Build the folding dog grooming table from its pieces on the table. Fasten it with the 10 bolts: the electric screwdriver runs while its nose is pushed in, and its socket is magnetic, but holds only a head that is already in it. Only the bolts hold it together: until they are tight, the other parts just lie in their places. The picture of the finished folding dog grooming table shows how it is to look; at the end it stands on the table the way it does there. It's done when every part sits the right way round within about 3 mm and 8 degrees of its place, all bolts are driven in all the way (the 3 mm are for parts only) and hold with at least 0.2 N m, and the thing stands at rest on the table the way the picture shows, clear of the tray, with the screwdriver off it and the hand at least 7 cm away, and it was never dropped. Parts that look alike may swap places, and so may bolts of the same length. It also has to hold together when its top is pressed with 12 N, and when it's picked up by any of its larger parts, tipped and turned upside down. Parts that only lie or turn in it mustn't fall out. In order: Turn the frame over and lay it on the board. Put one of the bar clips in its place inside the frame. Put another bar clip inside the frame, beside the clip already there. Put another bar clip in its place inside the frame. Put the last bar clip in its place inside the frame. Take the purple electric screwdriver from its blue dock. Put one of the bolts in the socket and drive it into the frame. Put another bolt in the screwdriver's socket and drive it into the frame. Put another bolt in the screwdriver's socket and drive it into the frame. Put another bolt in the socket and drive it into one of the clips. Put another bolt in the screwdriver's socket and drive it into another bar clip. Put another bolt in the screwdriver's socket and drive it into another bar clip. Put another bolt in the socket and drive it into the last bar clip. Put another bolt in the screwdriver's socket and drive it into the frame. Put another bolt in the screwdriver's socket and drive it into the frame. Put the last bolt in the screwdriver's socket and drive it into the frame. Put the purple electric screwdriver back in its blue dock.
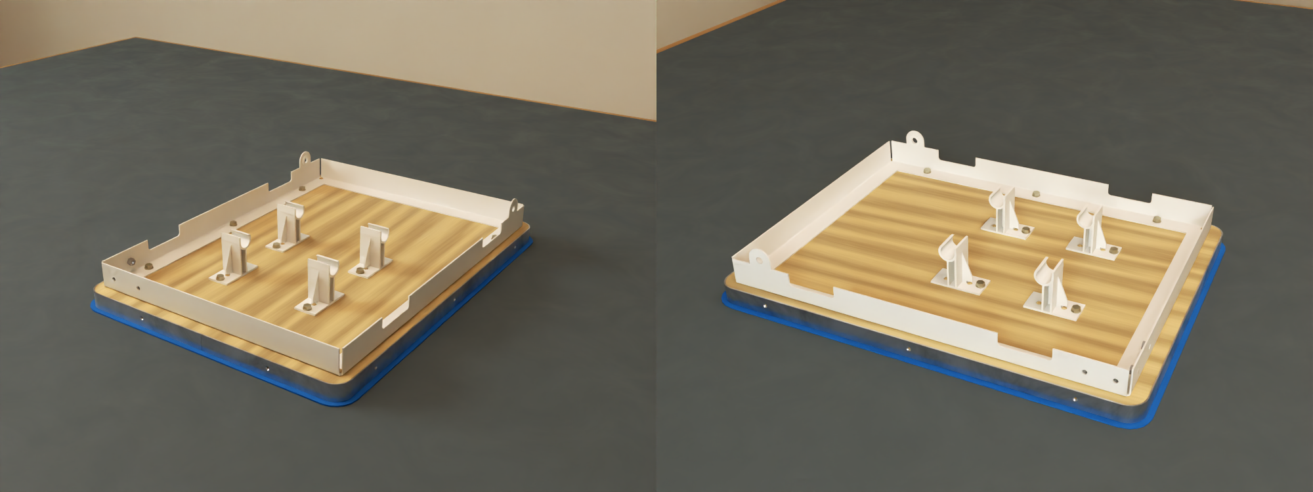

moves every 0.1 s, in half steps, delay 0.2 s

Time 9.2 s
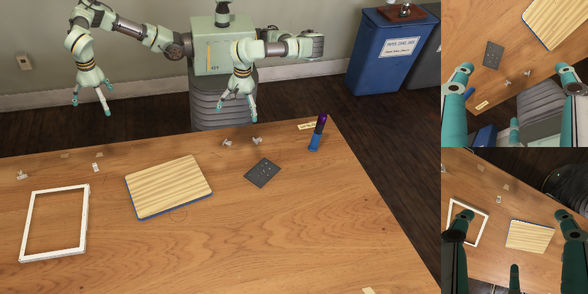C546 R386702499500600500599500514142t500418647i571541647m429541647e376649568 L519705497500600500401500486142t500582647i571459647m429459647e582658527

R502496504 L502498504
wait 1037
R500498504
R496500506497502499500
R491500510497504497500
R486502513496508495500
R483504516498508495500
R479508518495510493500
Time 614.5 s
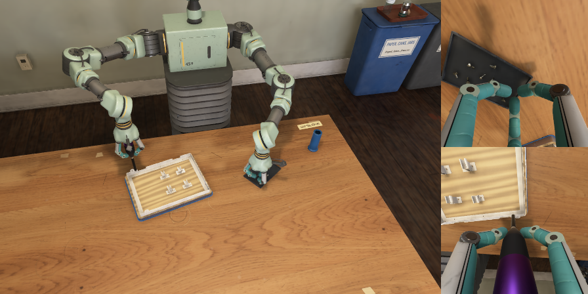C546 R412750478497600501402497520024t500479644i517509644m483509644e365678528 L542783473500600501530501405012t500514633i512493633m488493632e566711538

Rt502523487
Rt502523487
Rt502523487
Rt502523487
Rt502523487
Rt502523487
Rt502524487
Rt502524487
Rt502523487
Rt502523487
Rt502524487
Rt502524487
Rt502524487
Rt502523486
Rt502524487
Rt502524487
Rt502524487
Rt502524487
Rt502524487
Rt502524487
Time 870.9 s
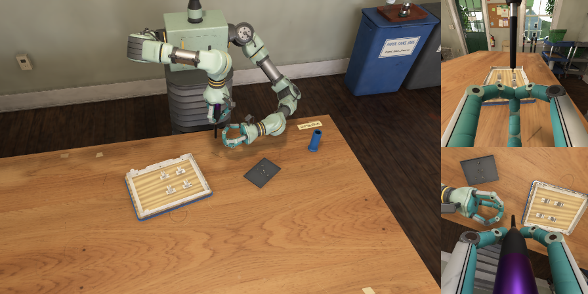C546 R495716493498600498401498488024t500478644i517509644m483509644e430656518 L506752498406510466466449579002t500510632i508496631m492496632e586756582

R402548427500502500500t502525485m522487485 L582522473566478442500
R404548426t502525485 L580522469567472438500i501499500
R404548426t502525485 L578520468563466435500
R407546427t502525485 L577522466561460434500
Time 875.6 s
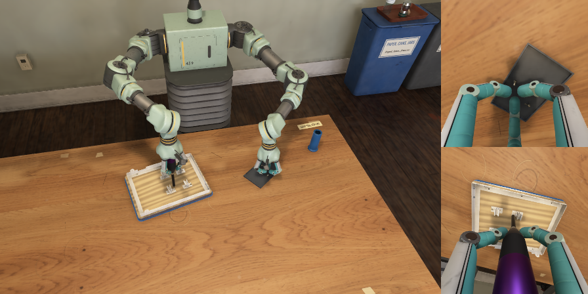C546 R455749458497600499401497488024t500478644i517509644m483509644e407679510 L553783482508599493405506469012t500514633i512493632m488493633e581711548

Rt502525485
Rt502525485
Rt502525485
Rt502525485
Rt502525485
Rt502525485
Rt502525485
Rt502525485
Rt502525485
Rt502525485
Rt502525485
Rt502525485
Rt502525485
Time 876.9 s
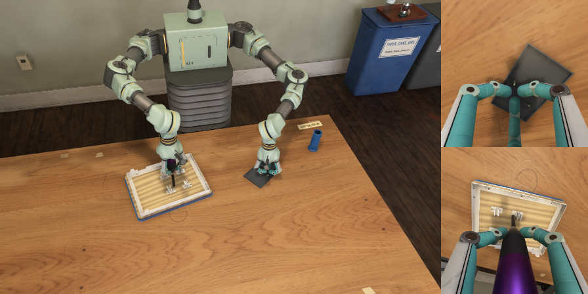C546 R455749458497600499401497488024t500478644i517509644m483509644e407679510 L553783482508599493405506469012t500514633i512493632m488493633e581711548

Rt502525485
Rt502525485
Rt502525485
Rt502525485
Rt502525485
Rt502525485
Rt502525485
Rt502525485
Rt502525485
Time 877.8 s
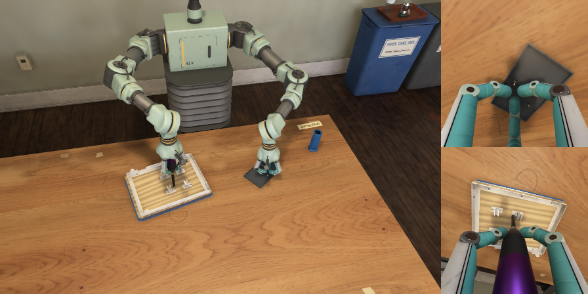C546 R455749458497600499401497488024t500478644i517509644m483509644e407679510 L553783482508599493405506469012t500514633i512493632m488493633e581711548

Rt502525485
Rt502525485
Rt502525485
Rt502525485
Rt502525485
Rt502525485
Rt502525485
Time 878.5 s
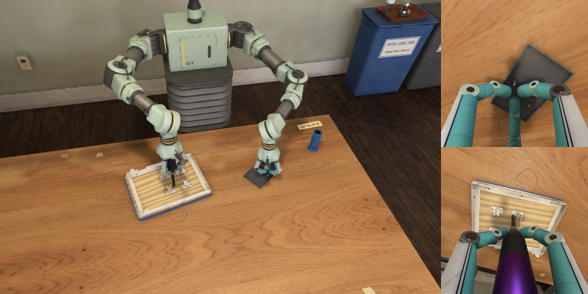C546 R455749458497600499401497488024t500478644i517509644m483509644e407679510 L553783482508599493405506469012t500514633i512493632m488493633e581711548

Rt502525485
Rt502525485
Rt502525485
Rt502525485
Rt502525485
Rt502525485
Rt502525485
Rt502525485
Rt502525485
Rt502525485
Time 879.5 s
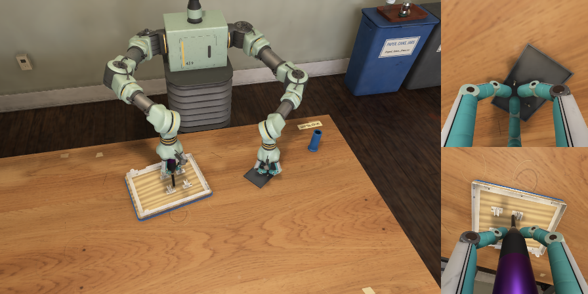C546 R455749458497600499401497488024t500478644i517509644m483509644e407679510 L553783482508599493405506469012t500514633i512493632m488493633e581711548

Rt502525485
Rt502525485
Rt502525485
Rt502525485
Rt502525485
Rt502525485
Rt502525485
Rt502525485
Rt502525485
Rt502525485
Rt502525485
Rt502525485
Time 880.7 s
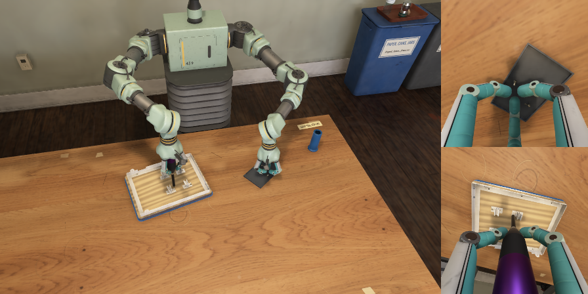C546 R455749458497600499401497488024t500478644i517509644m483509644e407679510 L553783482508599493405506469012t500514633i512493632m488493633e581711548

Rt502525485
Rt502525485
Rt502525485
Rt502525485
Rt502525485
Rt502525485
Rt502525485
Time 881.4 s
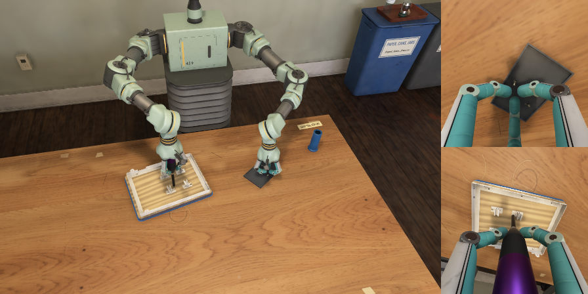C546 R455749458497600499401497488024t500478644i517509644m483509644e407679510 L553783482508599493405506469012t500514633i512493632m488493633e581711548

Rt502525485
Rt502525485
Rt502525485
Rt502525485
Rt502525485
Rt502525485
Rt502525485
Rt502525485
Rt502525485
R500498504t502525485
R498500505t502525485
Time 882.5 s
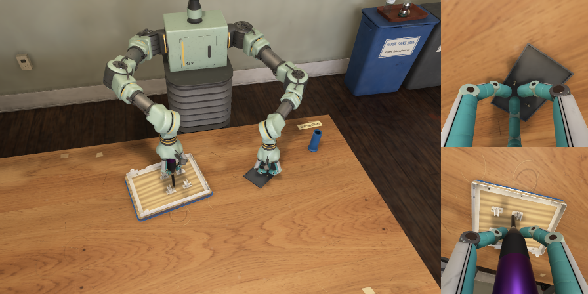C546 R455749458497600499401497488024t500478644i517509644m483509644e407679510 L553783482508599493405506469012t500514633i512493632m488493633e581711548

R498504505t502525485
R497506503t502525485
R499510503t502525485
R499514503t502525485
